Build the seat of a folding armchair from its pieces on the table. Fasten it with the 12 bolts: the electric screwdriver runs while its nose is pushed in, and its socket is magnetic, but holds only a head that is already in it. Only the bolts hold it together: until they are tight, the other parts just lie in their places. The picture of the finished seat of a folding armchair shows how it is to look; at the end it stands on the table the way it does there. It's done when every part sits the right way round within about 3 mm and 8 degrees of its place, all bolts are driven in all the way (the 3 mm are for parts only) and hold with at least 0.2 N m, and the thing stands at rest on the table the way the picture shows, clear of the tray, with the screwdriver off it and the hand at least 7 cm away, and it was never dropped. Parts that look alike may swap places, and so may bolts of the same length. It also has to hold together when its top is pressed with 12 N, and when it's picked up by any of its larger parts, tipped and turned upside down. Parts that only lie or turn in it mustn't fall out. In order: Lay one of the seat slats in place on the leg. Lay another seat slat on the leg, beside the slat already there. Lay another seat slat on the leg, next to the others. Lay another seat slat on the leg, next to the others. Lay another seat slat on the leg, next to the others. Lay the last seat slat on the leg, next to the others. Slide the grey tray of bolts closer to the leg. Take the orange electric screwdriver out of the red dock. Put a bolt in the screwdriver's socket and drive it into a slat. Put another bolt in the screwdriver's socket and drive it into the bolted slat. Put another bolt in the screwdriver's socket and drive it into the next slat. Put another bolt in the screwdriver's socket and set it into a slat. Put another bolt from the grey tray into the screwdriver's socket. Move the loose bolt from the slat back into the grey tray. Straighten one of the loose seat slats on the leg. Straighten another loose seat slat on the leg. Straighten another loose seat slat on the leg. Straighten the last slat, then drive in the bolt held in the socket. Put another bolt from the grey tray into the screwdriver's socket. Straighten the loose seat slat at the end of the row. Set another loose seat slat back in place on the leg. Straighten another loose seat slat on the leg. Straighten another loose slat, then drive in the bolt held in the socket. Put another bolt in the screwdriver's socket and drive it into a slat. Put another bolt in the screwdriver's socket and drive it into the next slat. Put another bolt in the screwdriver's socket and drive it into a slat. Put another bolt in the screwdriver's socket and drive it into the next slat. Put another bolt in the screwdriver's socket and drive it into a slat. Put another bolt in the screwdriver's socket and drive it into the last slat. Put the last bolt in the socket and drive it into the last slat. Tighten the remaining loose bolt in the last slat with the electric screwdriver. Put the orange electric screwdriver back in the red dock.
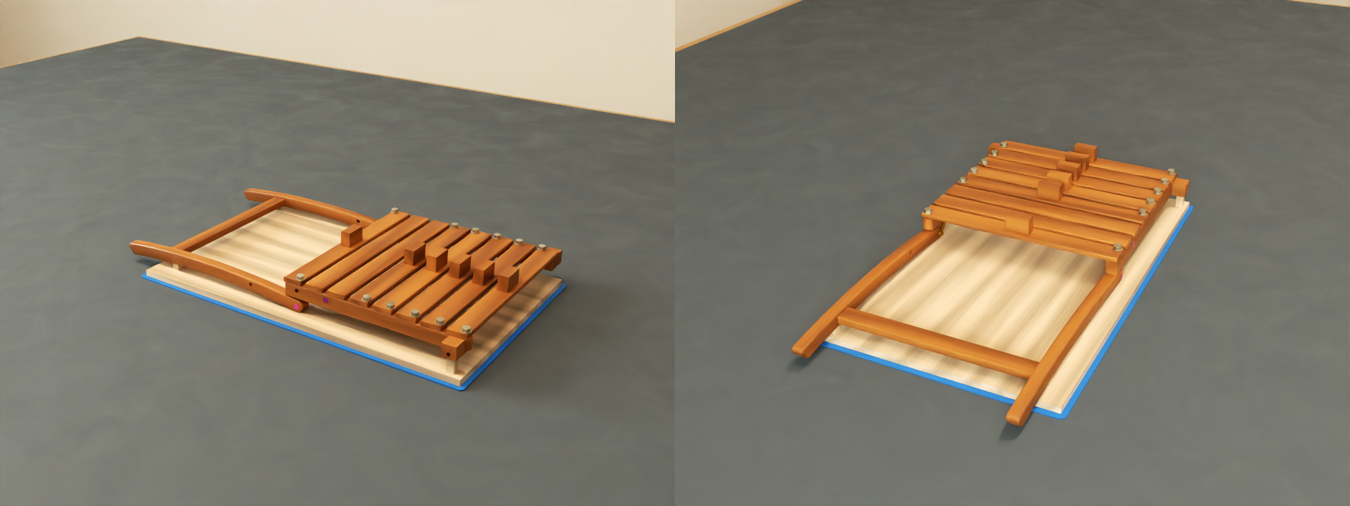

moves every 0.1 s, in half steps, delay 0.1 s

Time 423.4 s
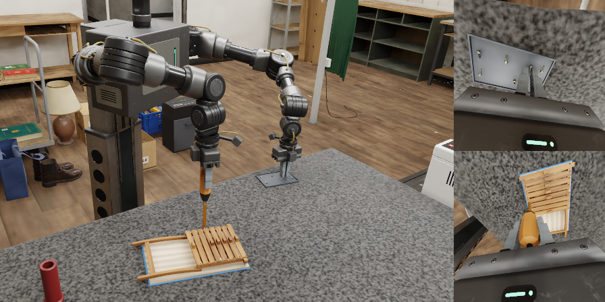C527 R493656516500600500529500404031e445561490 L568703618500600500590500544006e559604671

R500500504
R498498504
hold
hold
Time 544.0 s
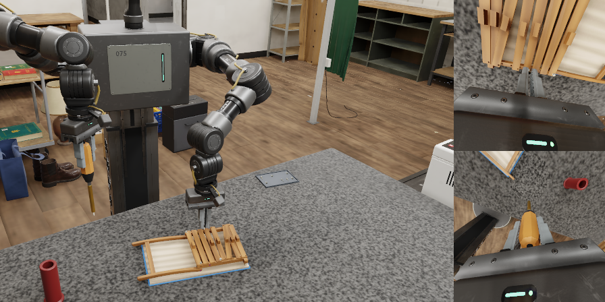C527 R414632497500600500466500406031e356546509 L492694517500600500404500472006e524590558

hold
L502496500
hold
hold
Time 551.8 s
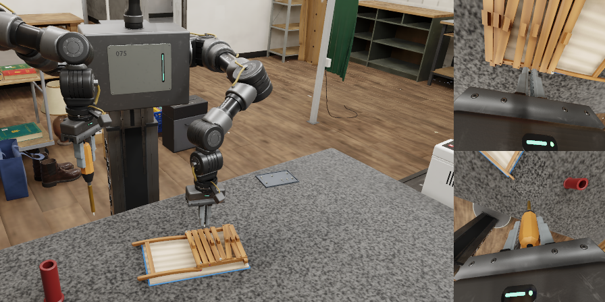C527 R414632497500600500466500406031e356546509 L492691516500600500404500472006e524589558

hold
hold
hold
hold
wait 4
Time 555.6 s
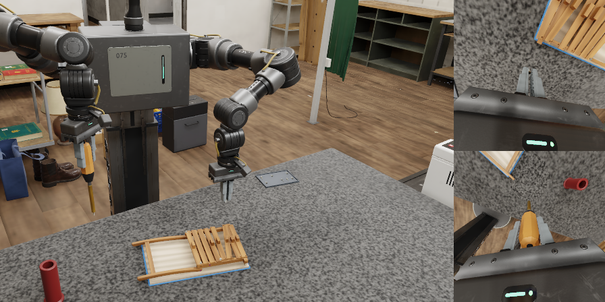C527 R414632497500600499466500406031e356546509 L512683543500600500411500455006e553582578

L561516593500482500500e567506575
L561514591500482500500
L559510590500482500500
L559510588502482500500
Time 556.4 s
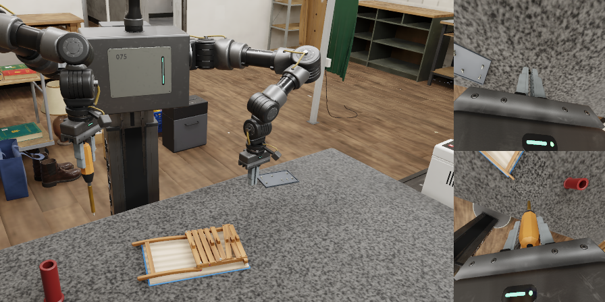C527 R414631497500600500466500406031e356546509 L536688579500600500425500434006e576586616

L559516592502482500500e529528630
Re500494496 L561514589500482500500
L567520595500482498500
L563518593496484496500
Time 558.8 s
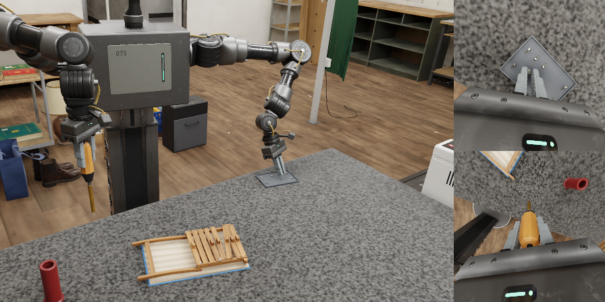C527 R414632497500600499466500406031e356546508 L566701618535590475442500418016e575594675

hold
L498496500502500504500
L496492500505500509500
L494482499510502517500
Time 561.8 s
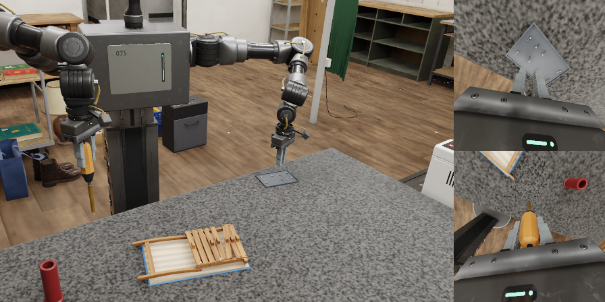C527 R414632497500600499466500406031e356546508 L563690619500600500442500419016e577591671

hold
hold
hold
hold
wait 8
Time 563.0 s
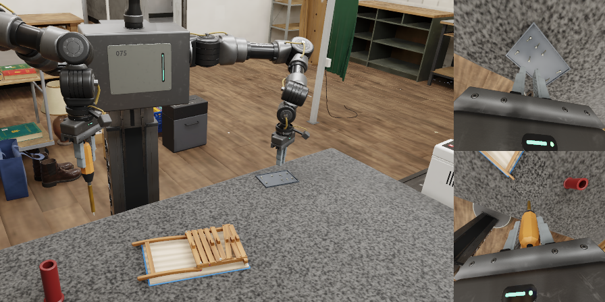C527 R414632497500600499466500406031e356546508 L563690619500600500442500419016e577591671

hold
hold
hold
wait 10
L496496496500498500500
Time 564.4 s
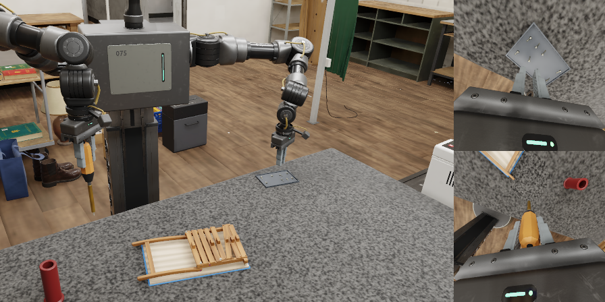C527 R414632497500600499466500406031e356546508 L563690619500600500442500419016e577591671

L491490485500496500500
L481486466500492500520
L468486440500486500500e515510435
L458488419500482500500
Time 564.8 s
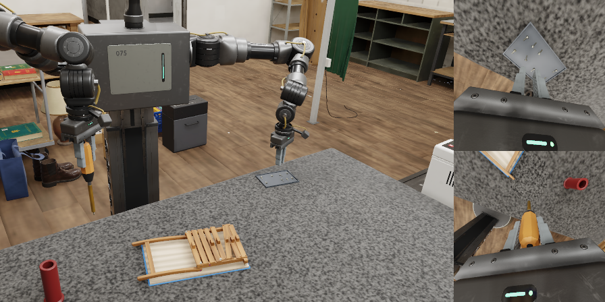C527 R414632497500600499466499406031e356546508 L561688615500600500445500416016e578592664

L453492405500478500500
L450494398500478500500
L448498400500478500500
L447498404500478500500
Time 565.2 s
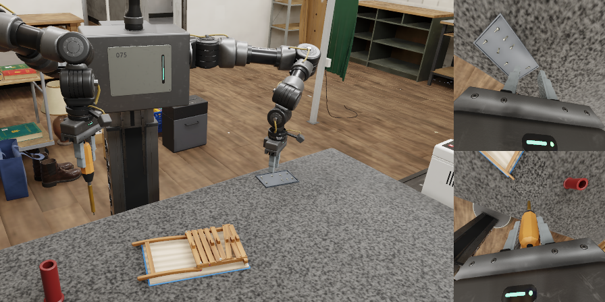C527 R414632497500600499466500406031e356546509 L552687596500600500458500409036e580593640

L445500406500476500500
L445500408500476500500e476496383
L449498408500478500500
L453498407500478500500
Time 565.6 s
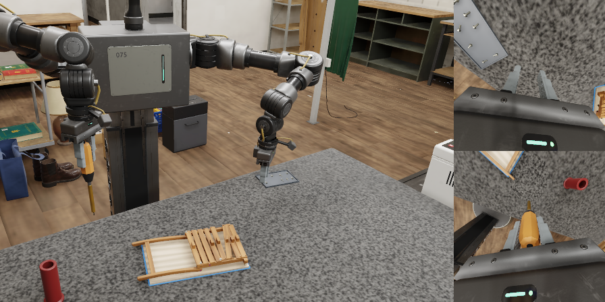C527 R414631497500600499466500406031e356545508 L541687577500600500474500404036e576593616

L453500405498478500500e460500401
L452498403498478500500
L447496404500476500500e448488402
Re500498502 L447496406500476500500e441482406
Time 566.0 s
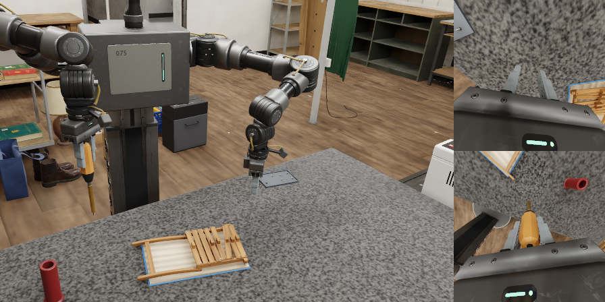C527 R414632497500600499466500406031e356546508 L531686557500600500489500401036e567593596

L451494405498478500500
L453494405498478500500
L453498407500478500500
L453496405500476500500
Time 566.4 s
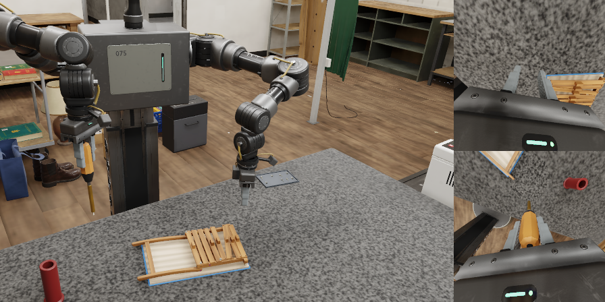C527 R414632497500600500466500406031e356546508 L523686540500600500503500400036e558591583

L452496403498476500500
L449496404498478500500e414492431
L451494407498478500500e406484432
Re500502502 L457498411498482498500
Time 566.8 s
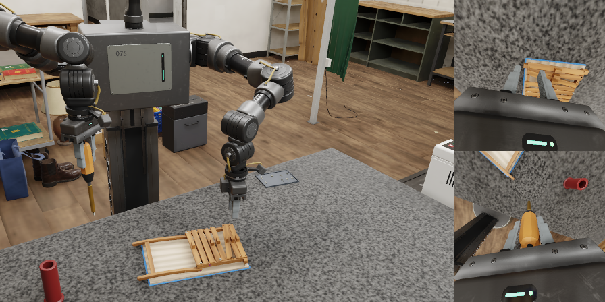C527 R414632497500600499466499406031e356545508 L512685519499600500521501402036e537591565

L461510426500488500500e412512451
L472516443500494500500
L480512456
L486512477
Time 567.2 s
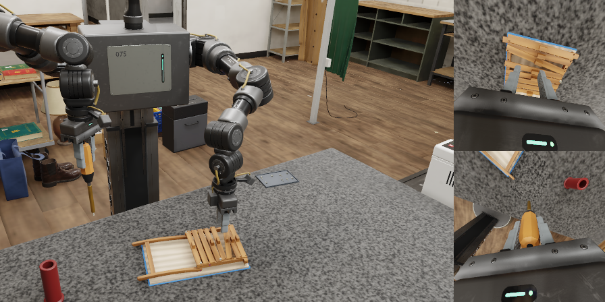C527 R414632497500600500466500406031e356546509 L505687504499600501529501404036e522594557

L493506491
hold
hold
hold
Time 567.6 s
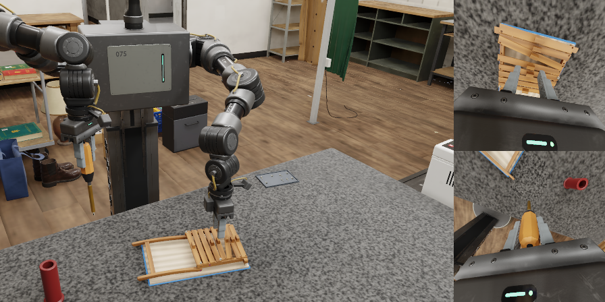C527 R414632497500600500466500406031e356546509 L504688502500600501529501404036e520594556

hold
L500500500
hold
hold
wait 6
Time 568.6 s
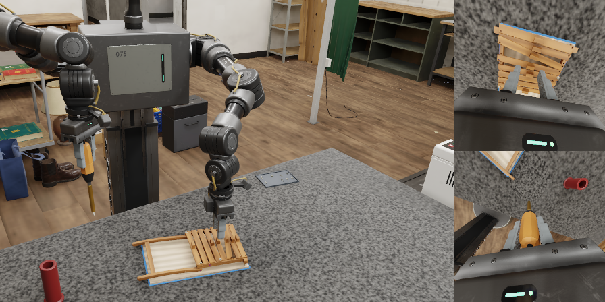C527 R414632497500600500466500406031e356546509 L504688502500600500529500404036e520595556

hold
hold
hold
hold
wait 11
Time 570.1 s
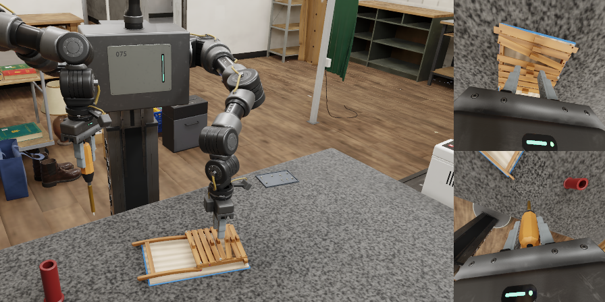C527 R414632497500600500466500406031e356546509 L504688502500600500529500404036e520595556

hold
hold
hold
hold
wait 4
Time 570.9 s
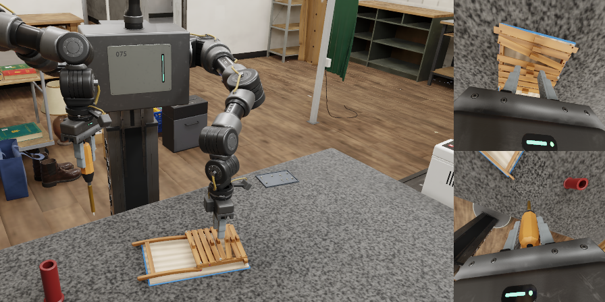C527 R414632497500600500466500406031e356546509 L504688502500600500529500404036e520595556

hold
hold
hold
hold
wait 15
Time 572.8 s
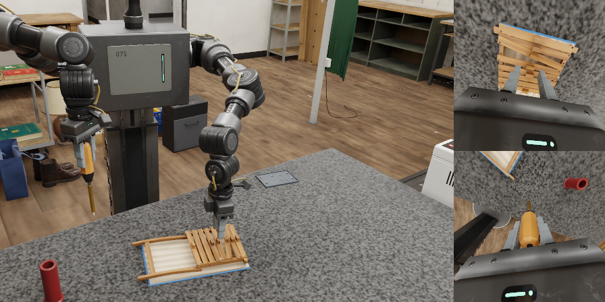C527 R414632497500600500466500406031e356546509 L504688502500600500529500404036e520595556

hold
hold
hold
hold
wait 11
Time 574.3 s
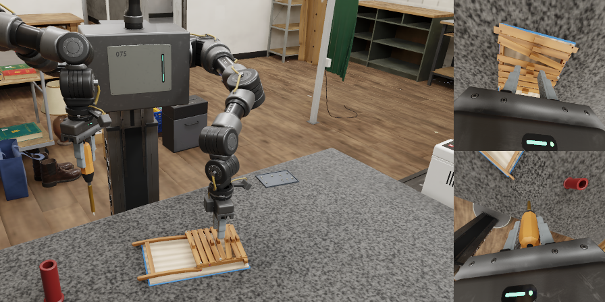C527 R414632497500600500466500406031e356546509 L504688502500600500529500404036e520595556

hold
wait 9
L500500500500500500503
L500510500500504500500
L500520500500508500500
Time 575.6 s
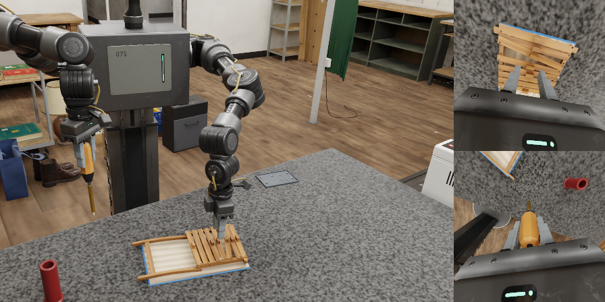C527 R414632497500600500466500406031e356546509 L504688502500600500528500404038e519595556

L500526500500506500495
L500526500500504500500
L500524500
L498520500
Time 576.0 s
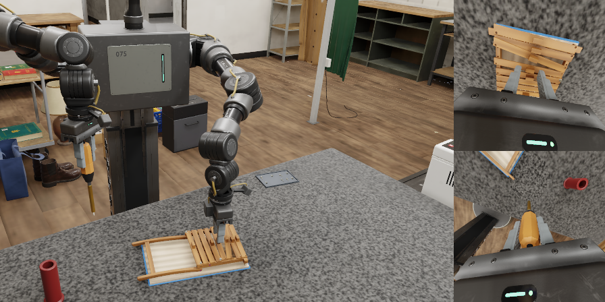C527 R414632497500600500466500406031e356546509 L504693502500600501524501403034e517599556

hold
L500504500
hold
L500500500500500500466
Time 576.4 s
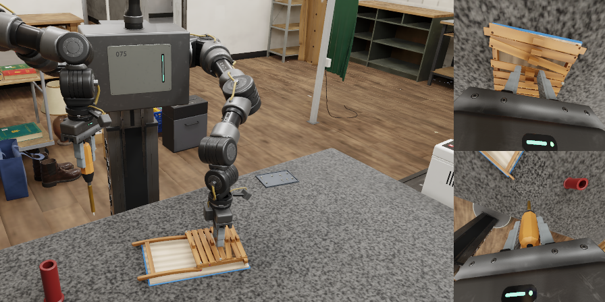C527 R414632497500600500466500406031e356546509 L504695502500600500524500403034e517600556

hold
hold
hold
hold
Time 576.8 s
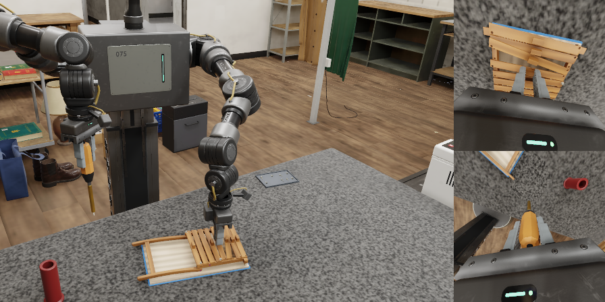C527 R414632497500600500466500406031e356546509 L504695502500600500524501403017e517600555

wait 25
L500498500500496500500
L500498498500492500500
L498500496
L498502498500496500500
hold
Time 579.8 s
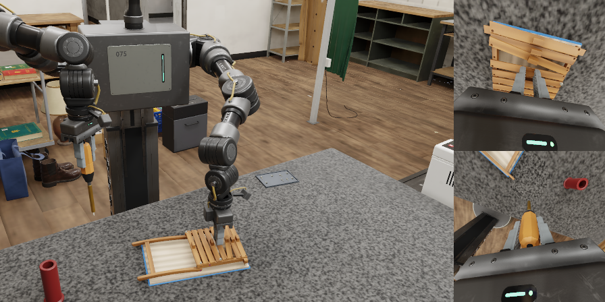C527 R414632497500600500466500406031e356546509 L503695501500600501528501404017e515600555

hold
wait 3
L500500500
hold
hold
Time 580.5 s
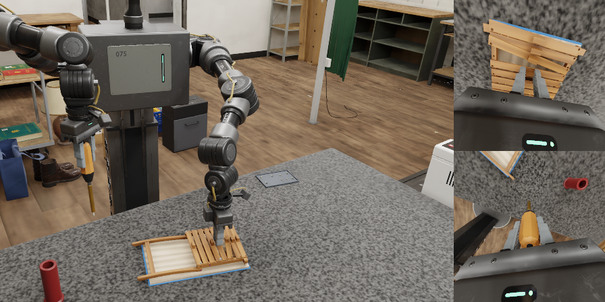C527 R414632497500600500466500406031e356546509 L503696501500600500529500404017e515600555

hold
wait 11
L502500500
hold
hold
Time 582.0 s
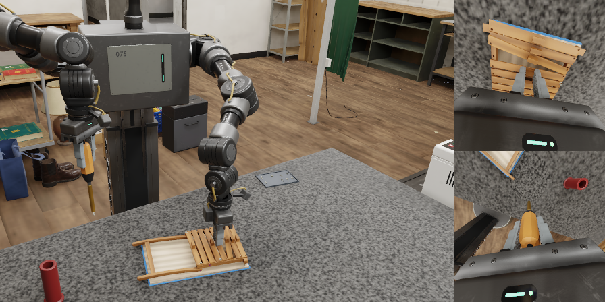C527 R414632497500600500466500406031e356546509 L504696501500600500528500404017e515600555

hold
hold
hold
hold
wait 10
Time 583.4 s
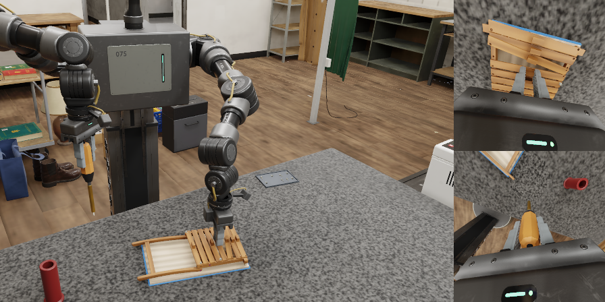C527 R414632497500600500466500406031e356546509 L504696501500600500528500404017e515600555

hold
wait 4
L500500500500500500515
hold
hold
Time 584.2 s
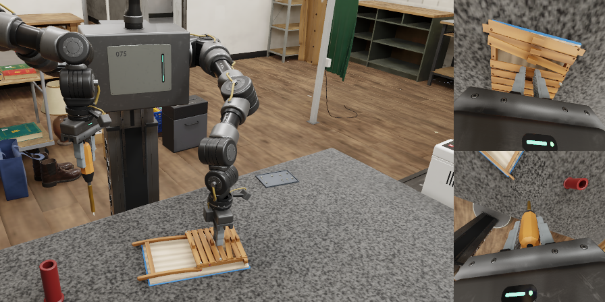C527 R414632497500600500466500406031e356546509 L504696501500600500528500404018e515600555

hold
hold
L500490500
L500478500
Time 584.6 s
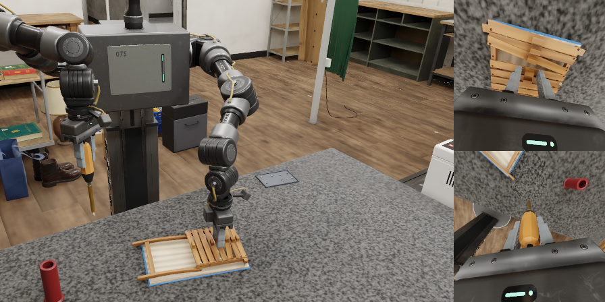C527 R414632497500600500466500406031e356546509 L504695501500600500528501404032e515600555

L500468498
L498466500
L500474500
L500488500
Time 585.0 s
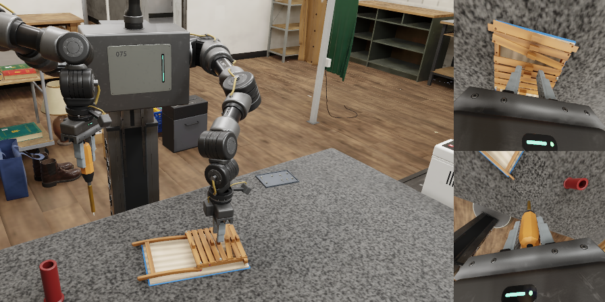C527 R414632497500600500466500406031e356546509 L504689500500600500529500404032e517596555

hold
hold
hold
hold
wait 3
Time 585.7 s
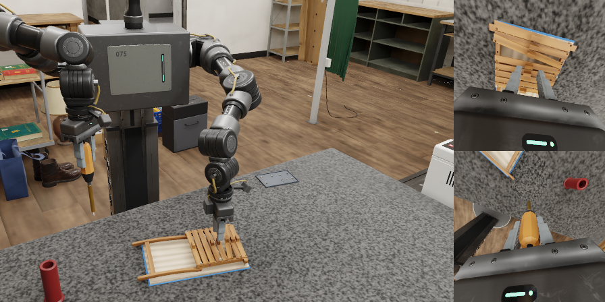C527 R414632497500600500466500406031e356546509 L504689500500600500528500404032e517596555

hold
hold
hold
hold
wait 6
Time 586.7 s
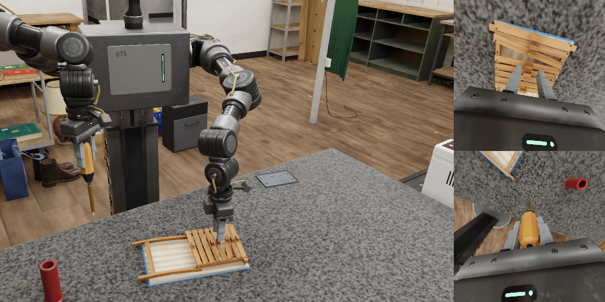C527 R414632497500600500466500406031e356546509 L504689500500600500528500404032e517596555

hold
hold
hold
hold
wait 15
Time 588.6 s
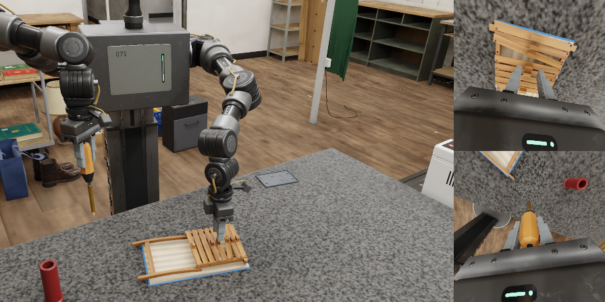C527 R414632497500600500466500406031e356546509 L504689500500600500528500404032e517596555

hold
hold
hold
hold
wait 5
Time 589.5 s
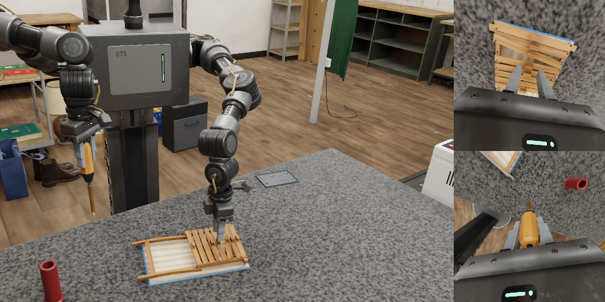C527 R414632497500600500466500406031e356546509 L504689500500600500528500404032e517596555

hold
hold
hold
hold
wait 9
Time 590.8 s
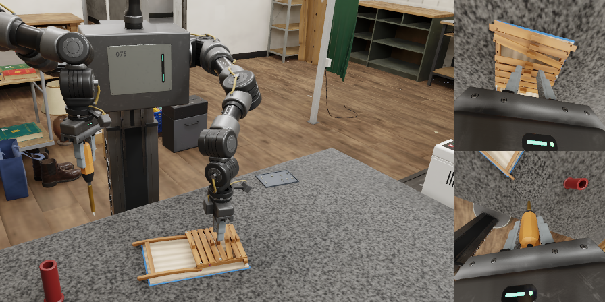C527 R414632497500600500466500406031e356546509 L504689500500600500528500404032e517596555

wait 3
L504500502500502500505
L511502507500508500500
L523506510500518500500
L533510513500524500497
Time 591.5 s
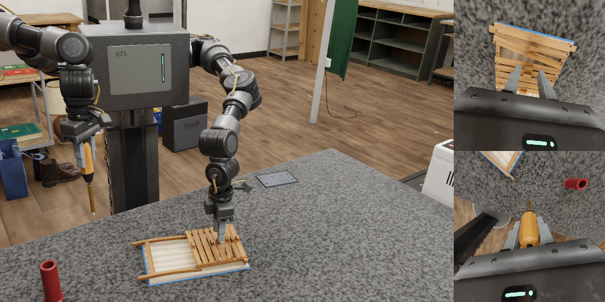C527 R414632497500600500466500406031e356546509 L505689501500600500525501403037e519596556

L531514515500524500500
L519518512500516500500
L507520507
L502520502
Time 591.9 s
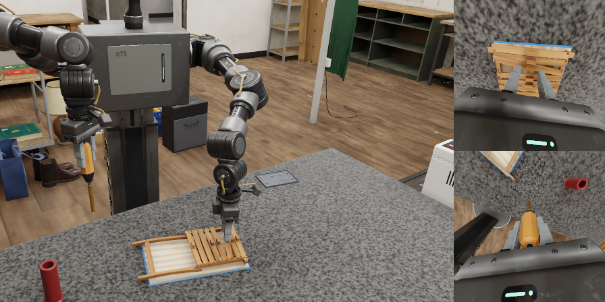C527 R414632497500600499466500406031e356546509 L510692503500600500512500401034e522596557

L500514502
L500506500
hold
L500500500498500500466
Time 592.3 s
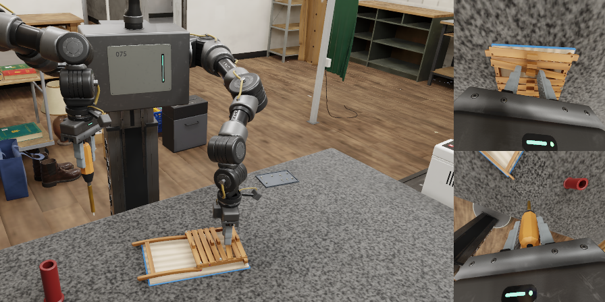C527 R414632497500600500466500406031e356546509 L510695504500600501511501401034e522598557

hold
hold
hold
hold
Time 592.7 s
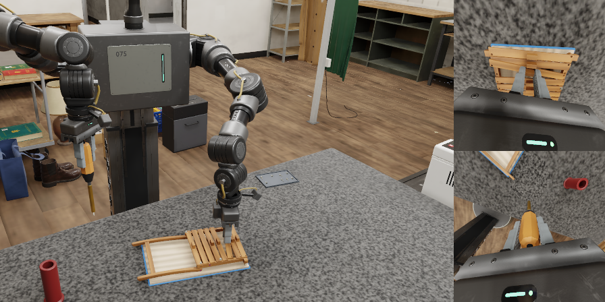C527 R414632497500600500466500406031e356546509 L510695504500600500511500401017e522598557

hold
hold
hold
hold
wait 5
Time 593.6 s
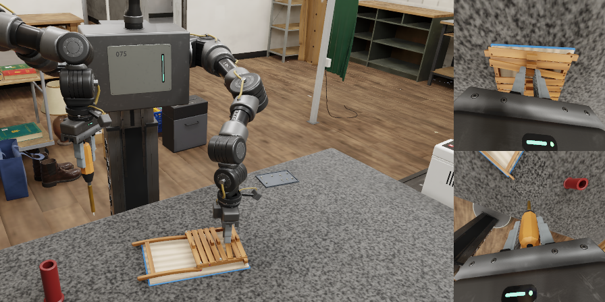C527 R414632497500600500466500406031e356546509 L510695504500600500511500401017e522598557

hold
hold
hold
hold
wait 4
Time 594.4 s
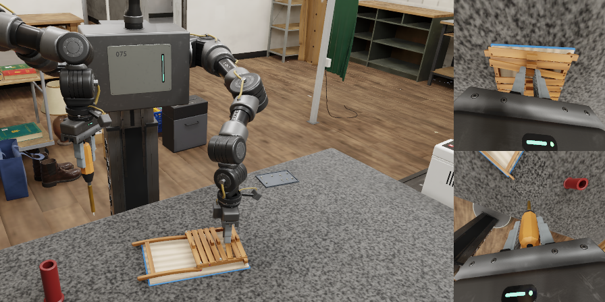C527 R414632497500600500466500406031e356546509 L510695504500600500511500401017e522598557

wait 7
L500496502
L500494502
L500492500500496500500
L496494496500490500500
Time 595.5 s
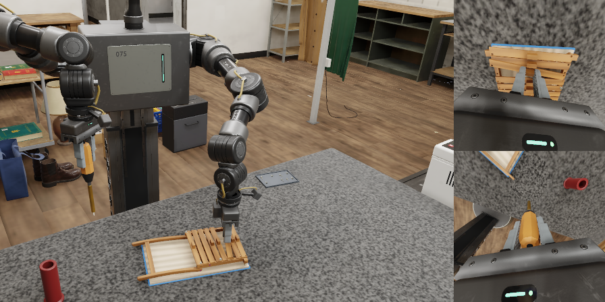C527 R414632497500600500466500406031e356546509 L510694504500600500512500401017e523598558

L492496495500484500500
L490498495500482500500
L492500495500482500500
L494502497500486500500
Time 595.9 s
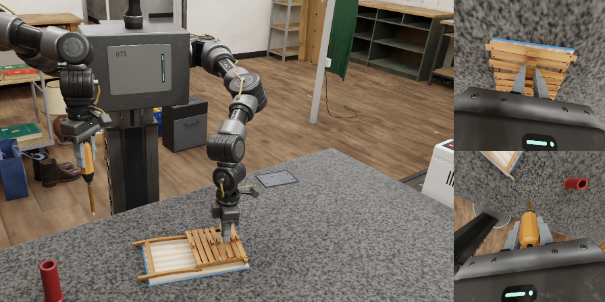C527 R414632497500600500466500406031e356546509 L509694503500600500521500402017e521598557

L496504498500490500500
L498506500
L498508500
L500508502
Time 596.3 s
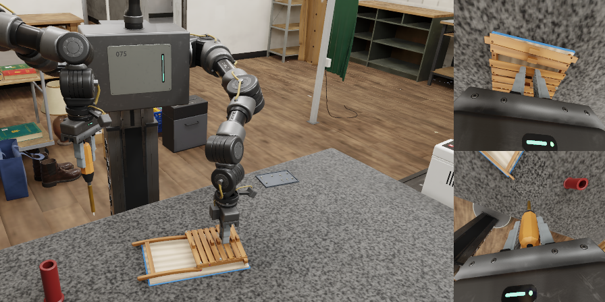C527 R414632497500600500466500406031e356546509 L508695502500600500528500404017e519600557

L500506500
hold
hold
hold
